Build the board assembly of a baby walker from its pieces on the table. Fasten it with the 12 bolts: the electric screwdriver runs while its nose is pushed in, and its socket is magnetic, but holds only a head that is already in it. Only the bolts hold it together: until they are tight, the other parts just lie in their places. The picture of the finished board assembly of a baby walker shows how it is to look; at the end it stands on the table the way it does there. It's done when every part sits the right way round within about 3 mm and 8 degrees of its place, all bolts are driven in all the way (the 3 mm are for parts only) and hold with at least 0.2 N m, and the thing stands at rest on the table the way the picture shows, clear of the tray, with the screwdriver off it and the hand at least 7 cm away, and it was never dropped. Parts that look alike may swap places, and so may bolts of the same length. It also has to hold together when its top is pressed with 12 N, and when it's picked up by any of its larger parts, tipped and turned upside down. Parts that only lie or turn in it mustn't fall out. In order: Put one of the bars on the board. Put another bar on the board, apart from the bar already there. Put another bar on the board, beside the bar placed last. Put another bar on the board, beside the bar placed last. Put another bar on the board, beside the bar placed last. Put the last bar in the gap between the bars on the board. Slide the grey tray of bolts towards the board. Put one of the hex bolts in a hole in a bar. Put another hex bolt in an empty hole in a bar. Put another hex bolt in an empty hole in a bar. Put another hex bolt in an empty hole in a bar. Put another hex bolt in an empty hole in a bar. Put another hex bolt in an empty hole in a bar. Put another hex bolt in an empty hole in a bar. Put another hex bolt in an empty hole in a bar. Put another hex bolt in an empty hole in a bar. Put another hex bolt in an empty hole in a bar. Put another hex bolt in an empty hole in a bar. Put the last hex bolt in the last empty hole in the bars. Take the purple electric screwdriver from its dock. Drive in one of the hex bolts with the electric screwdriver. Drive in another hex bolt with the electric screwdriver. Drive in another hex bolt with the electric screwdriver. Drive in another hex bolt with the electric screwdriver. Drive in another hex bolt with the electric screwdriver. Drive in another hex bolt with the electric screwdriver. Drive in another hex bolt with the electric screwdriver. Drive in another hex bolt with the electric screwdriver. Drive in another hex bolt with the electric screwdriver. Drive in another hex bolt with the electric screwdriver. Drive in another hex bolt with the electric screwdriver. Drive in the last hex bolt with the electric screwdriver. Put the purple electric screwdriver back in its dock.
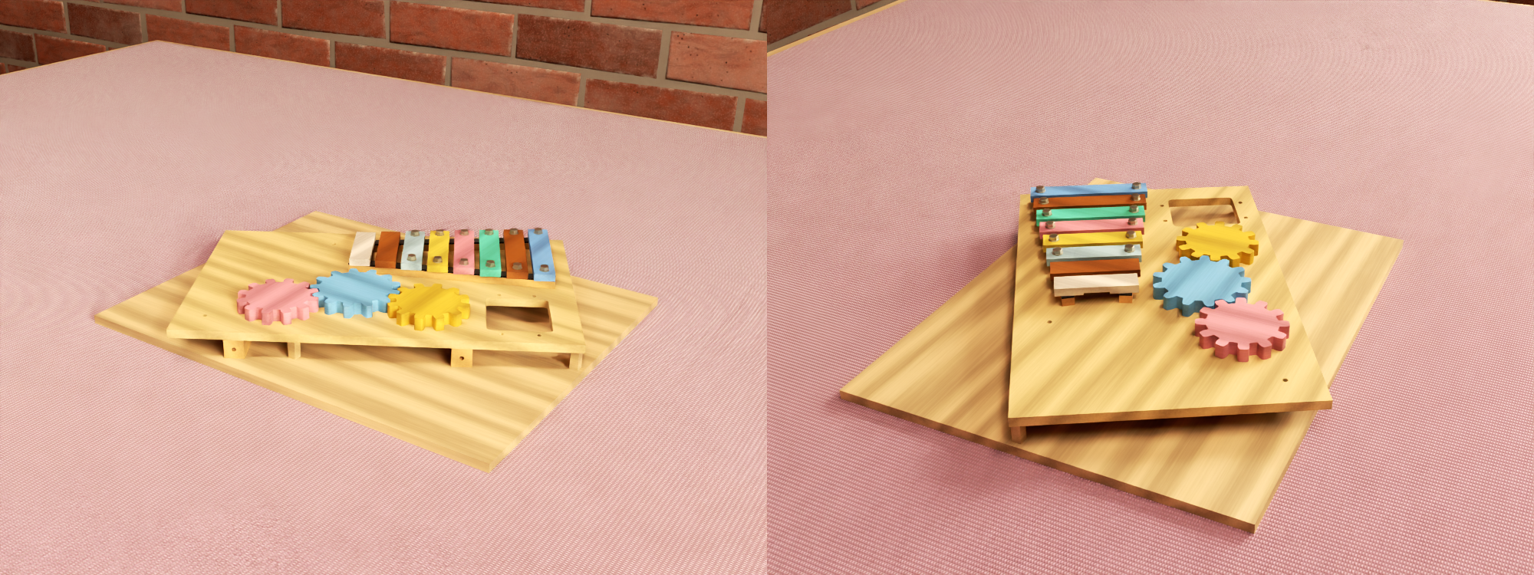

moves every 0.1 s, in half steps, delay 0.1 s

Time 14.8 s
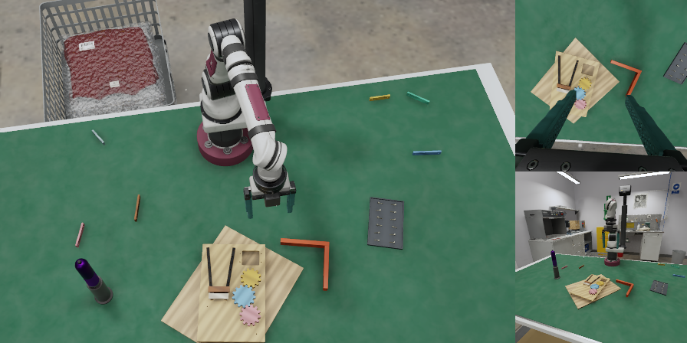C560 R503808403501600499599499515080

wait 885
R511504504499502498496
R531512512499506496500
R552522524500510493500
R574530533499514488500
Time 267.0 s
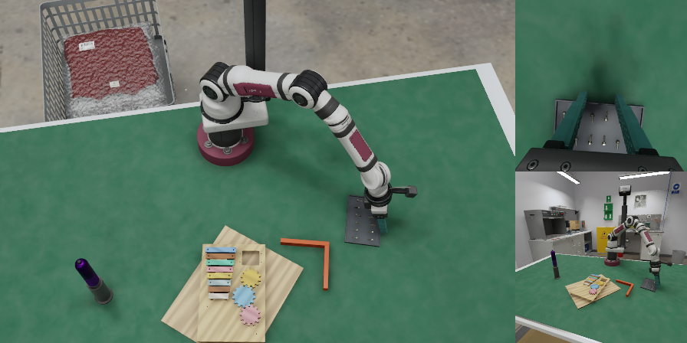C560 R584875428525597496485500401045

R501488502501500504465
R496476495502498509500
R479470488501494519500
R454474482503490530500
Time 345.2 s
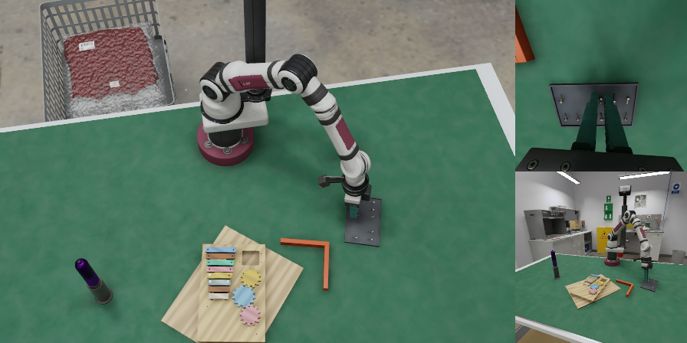C560 R563873434512599496527500596009

R500504500
R500506500
R500508500
R500508500
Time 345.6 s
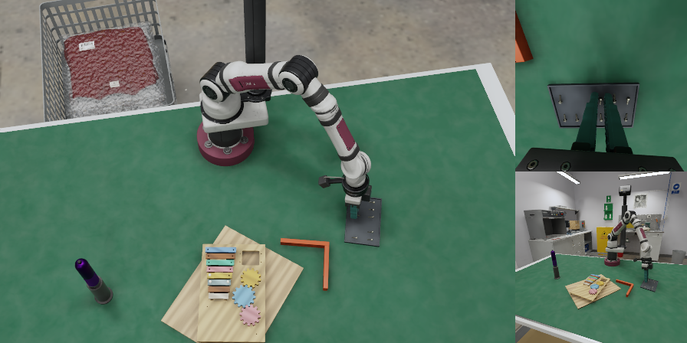C560 R563874434512599496527500596009

R500508500
hold
R500502500
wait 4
R500502500500500500491
hold
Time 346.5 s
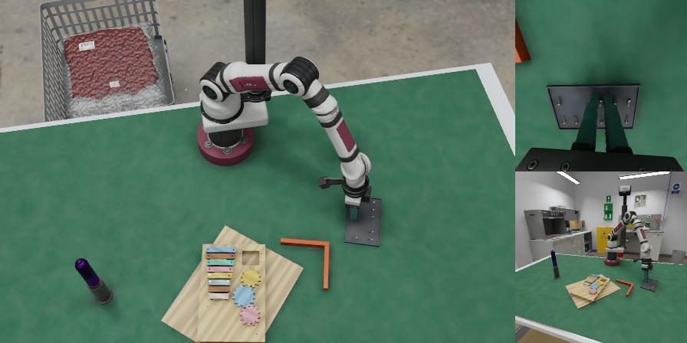C560 R563875434512599496527500596009

hold
hold
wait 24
R499494498
R497482500
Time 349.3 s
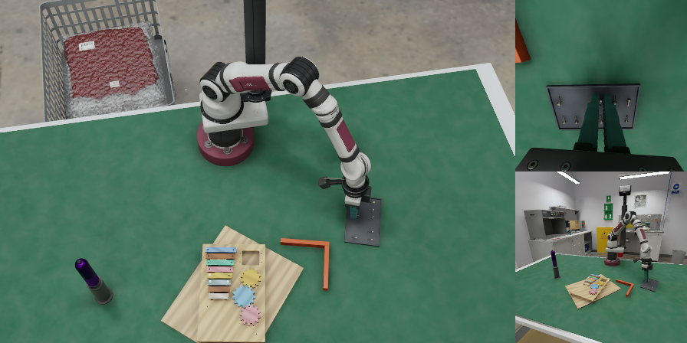C560 R563875434512599497527500596006

R484468492499496508500
R461460477497490520500
R437460462494484529500
R418464453492478540500
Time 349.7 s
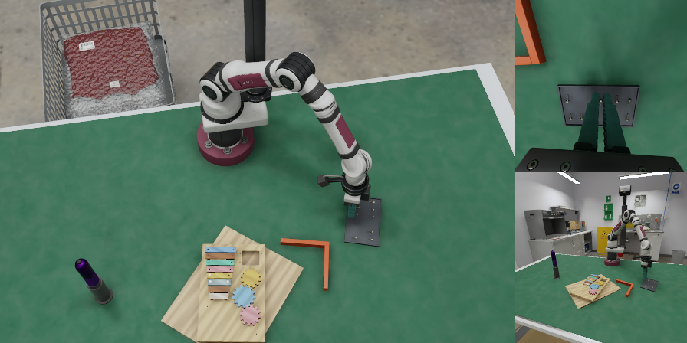C560 R559869432506600496523503597006

R407470444492476546500
R402472441490476547500
R400474442488474548500
R398478443490474550500
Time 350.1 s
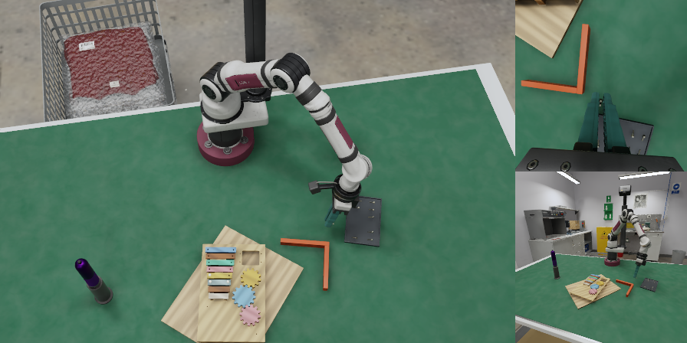C560 R540862421478597490504512599006

R398480443490474550500
R398482443490474550500
R400482445488474551500
R400484445488474551500
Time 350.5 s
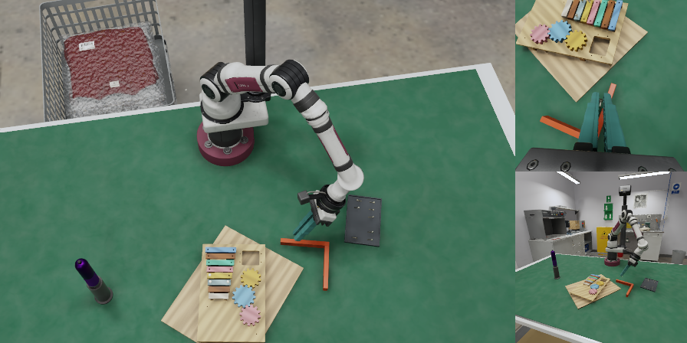C560 R518858409450583476480515597006

R402486445490472550500
R404490447491472549500
R405494448490474547500
R405498448488474548500
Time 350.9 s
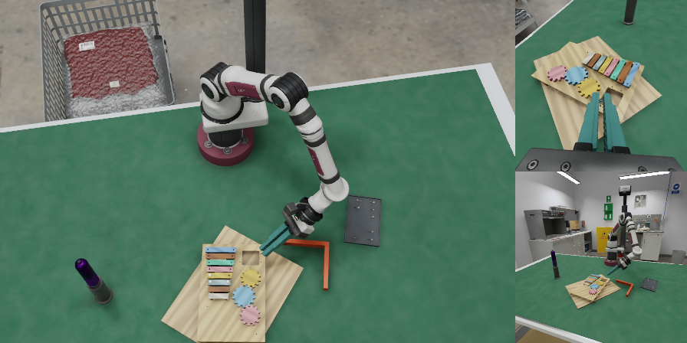C560 R496855397430559460457510590006

R418508456489476543500
R438520466492480533500
R460526480495488521500
R484528492
